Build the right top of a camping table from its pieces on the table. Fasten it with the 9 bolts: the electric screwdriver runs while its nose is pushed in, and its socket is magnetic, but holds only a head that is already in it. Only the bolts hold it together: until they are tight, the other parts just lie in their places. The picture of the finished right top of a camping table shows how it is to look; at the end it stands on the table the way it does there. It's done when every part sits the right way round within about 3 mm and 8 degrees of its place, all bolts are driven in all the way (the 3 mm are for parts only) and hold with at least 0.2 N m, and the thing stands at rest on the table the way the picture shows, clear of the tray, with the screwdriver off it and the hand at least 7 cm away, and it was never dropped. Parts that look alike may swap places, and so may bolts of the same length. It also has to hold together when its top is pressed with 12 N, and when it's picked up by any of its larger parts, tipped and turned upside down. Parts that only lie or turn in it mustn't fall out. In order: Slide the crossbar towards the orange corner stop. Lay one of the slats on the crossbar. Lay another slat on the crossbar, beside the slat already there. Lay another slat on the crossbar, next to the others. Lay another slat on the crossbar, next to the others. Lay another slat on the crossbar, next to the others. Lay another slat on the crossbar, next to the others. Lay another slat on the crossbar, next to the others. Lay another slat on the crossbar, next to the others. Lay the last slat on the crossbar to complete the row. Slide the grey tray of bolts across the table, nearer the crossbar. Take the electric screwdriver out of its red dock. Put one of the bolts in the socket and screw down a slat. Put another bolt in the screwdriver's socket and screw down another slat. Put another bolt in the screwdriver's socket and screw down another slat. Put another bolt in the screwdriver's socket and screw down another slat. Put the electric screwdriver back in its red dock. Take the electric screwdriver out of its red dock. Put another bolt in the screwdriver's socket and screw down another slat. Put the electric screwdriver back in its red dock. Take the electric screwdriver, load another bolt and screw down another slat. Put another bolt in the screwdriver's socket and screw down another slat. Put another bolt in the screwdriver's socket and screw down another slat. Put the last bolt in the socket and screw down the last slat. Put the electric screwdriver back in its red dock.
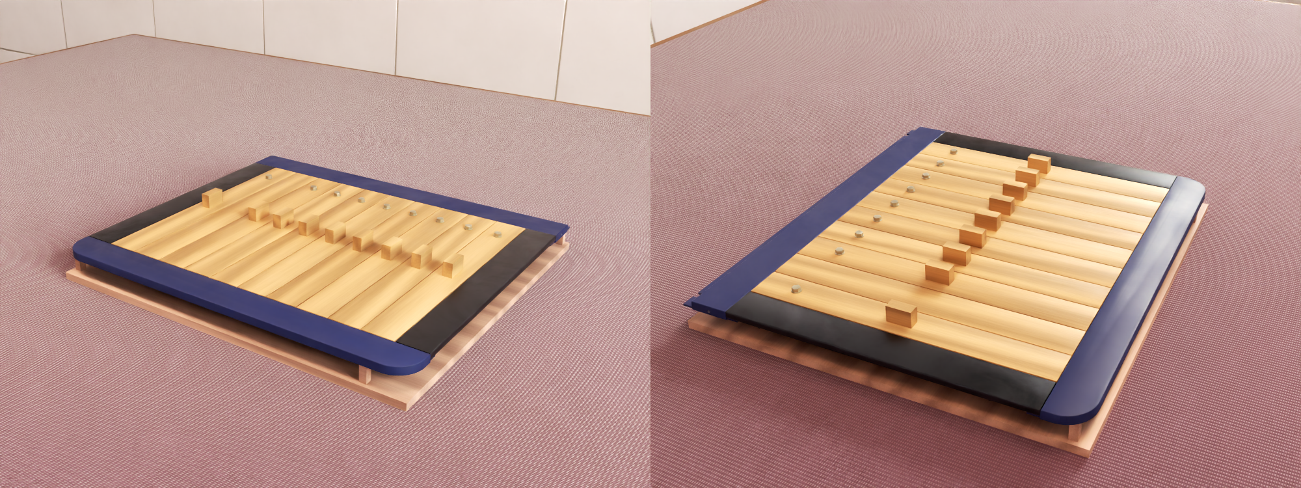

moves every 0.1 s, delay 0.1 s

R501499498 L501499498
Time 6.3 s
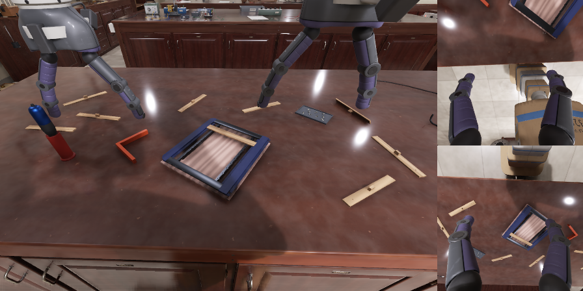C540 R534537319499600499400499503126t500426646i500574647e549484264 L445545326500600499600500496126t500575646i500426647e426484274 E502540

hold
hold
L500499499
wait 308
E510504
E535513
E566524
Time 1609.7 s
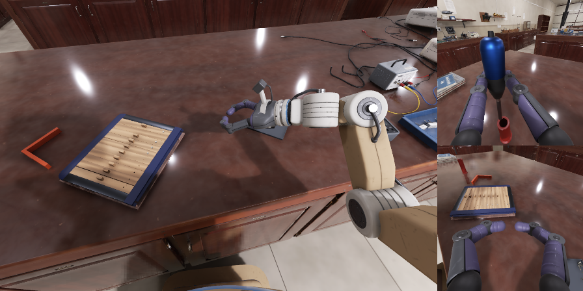C550 R500594353417540539542499591014t500485630i500515631e576596289 L298571330420511558559500581026t500495651i500453656e367580235 E493550

Lt500444450i500576481
Lt500443449i500578480
Li500576481
Lt500444450i500578480
Lt500443449i500576481
Li500578480
Lt500444450i500576481
Lt500443449i500578480
Li500576481
Lt500444450i500578480
Lt500443449i500576481
Li500578480
Lt500444450i500576481
Lt500443449i500578480
Li500576481
Lt500444450i500578480
Lt500443449i500576481
Li500578480
Lt500444450i500576481
Lt500443449i500578480
Li500576481
Lt500444450i500578480
Lt500443449i500576481
Li500578480
Lt500444450i500576481
Lt500443449i500578480
Li500576481
Lt500444450i500578480
Lt500443449i500576481
Li500578480
Lt500444450i500576481
Lt500443449i500578480
Li500576481
Lt500444450i500578480
Lt500443449i500576481
Li500578480
Lt500444450i500576481
L502497500t500443449i500578480
L504497501500501500500i500576481
L507497503499502500500t500444450i500578480
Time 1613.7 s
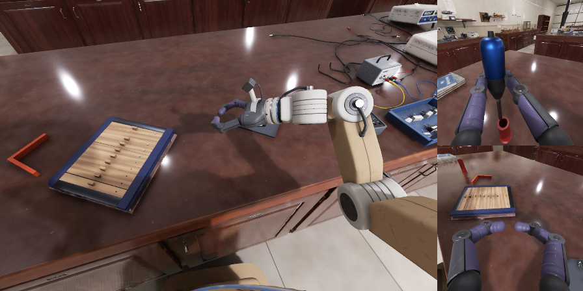C550 R499594353417540537541499591014t500485630i500515631e575596291 L296571327419511557558500582026t500495651i500453656e367580233 E492550

L511498506499503499500t500443449i500576481
L515498510499504499500i500578480
L519498512499505499500t500444450i500576481
L523497515498506499500t500443449i500578480e502500507
L526497518498507498500i500576481
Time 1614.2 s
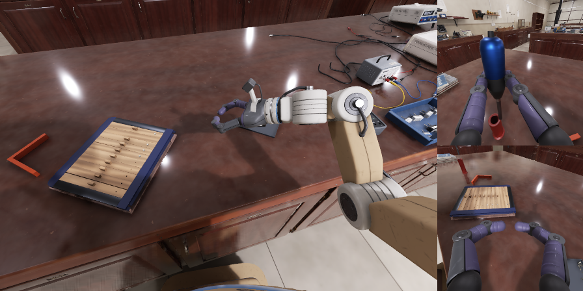C550 R499594353417540537541499591014t500485630i500515631e575596291 L303572332423513562563500578026t500495651i500453656e368581234 E492550

L529497520499508497500t500444450i500578480
L532498522499509497500t500443449i500576481e504503512
L533498522498509498500i500578480
L534498521498509498500t500444450i500576481
L535498521498509498500t500443449i500578480
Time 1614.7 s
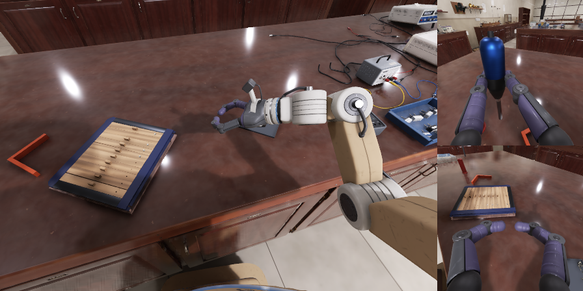C550 R498594353417540538541499591014t500485630i500515631e575597290 L318572344433519572573499568026t500495651i500453656e370582239 E492550

L536498520499510498500i500576481e506503513
L537499519499510498500t500444450i500578480
L537498518499509498500t500443449i500576481
L537498518499509499500i500578480
L538498517500509499500t500444450i500576481e507503513
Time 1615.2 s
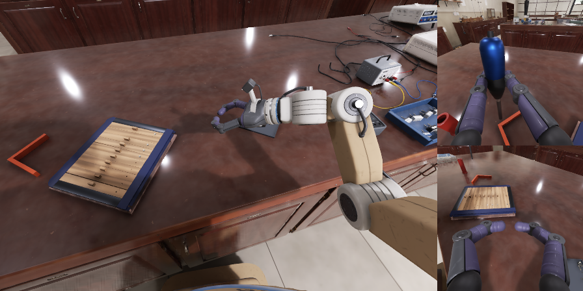C550 R498594353417540538541499591014t500485630i500515631e575597290 L337573355447523581583497555026t500495651i500453656e374585245 E492550

L539498516500509498500t500443449i500578480
L538497515500509499500i500576481
L538497514500510499500t500444450i500578480
L539497513500510499500t500443449i500576481e508502512
L539498512500509499500i500578480
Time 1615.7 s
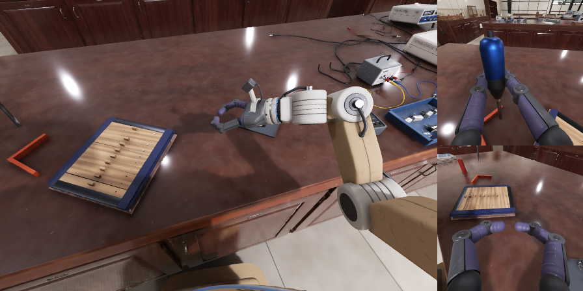C550 R498594353417540538541499591014t500485630i500515631e575596290 L359573364463524590592495539026t500495651i500453656e379587252 E492550

L539499511500509499500t500444450i500576481
L539498510500509499500t500443449i500578480
L540498510500509499500i500576481e509502511
L540498510501509499500t500444450i500578480
L541498509501510499500t500443449i500576481
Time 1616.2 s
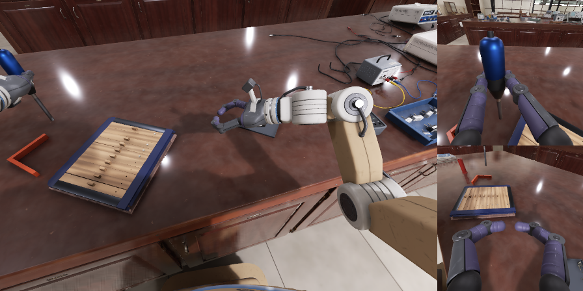C550 R498594353417540538541499591014t500485630i500515631e575596290 L377573370476525594596493526026t500495651i500453656e383589256 E492550

L542499507501510500500i500578480
L542498506501509500500t500444450i500576481e510502509
L542498506501509499500t500443449i500578480
L542498505501510499500i500576481
L542499503501510500500t500444450i500578480
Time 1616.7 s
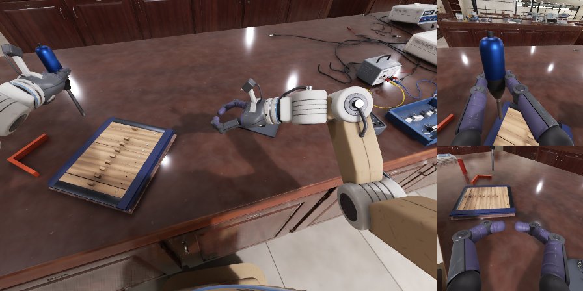C550 R498594353417540538541499591014t500485630i500515631e574596290 L398573374493523597599491509026t500495651i500453656e389591260 E492550

L543498502502510500500t500443449i500576481e511502507
L543498502502510500500i500578480
L541498501502509500500t500444450i500576481
L542499499502510500500t500443449i500578480
L542498498502510500500i500576481e511503506
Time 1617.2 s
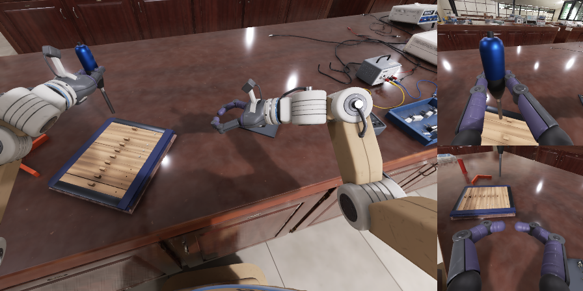C550 R498594353417540537541499591014t500485630i500515631e574597290 L423574375512520597599490490026t500495651i500453656e397594264 E492550

L543498497502510500500t500444450i500578480
L541498496502509500500t500443449i500576481
L541498495502509500500i500578480
L541499494503510500500t500444450i500576481e510502504
L541499492503510500500t500443449i500578480
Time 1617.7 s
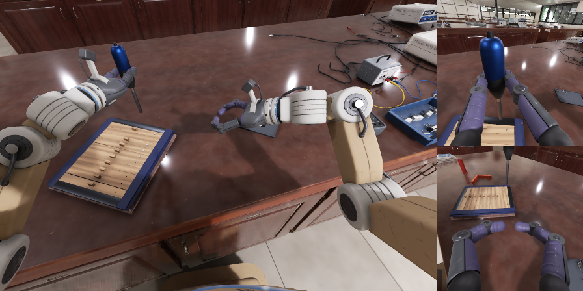C550 R498594353416540537541499591014t500485630i500515631e574597290 L445574374529516594596491473026t500495651i500453656e403596266 E492550

L539500491503510500500i500576481
L539500490503510501500t500444450i500578480
L536500491503509501500t500443449i500576481
L533499491502508500500i500578480
L529499491502507500500t500444450i500576481
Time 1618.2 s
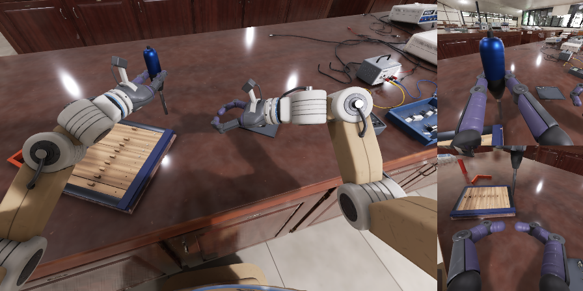C550 R498594353416540537541499591014t500485630i500515631e574597290 L463575370542513590591493458026t500495651i500453656e408597267 E492550

L523498492502506501500t500443449i500578480e504500503
L519498493502505501500i500576481
L513498495501504500500t500444450i500578480
L509499496501503500500t500443449i500576481
L505499497i500578480
